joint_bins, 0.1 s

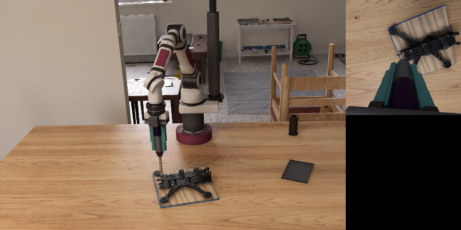R joints 14 31 90 -19 69 -22, 424 -105 169, 1 0 -100, 19 98 0, 28. Camera 1703 94 830, -92 -10 -38, -9 99 -6

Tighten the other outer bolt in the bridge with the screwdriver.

128 129 124 127 131 129 0
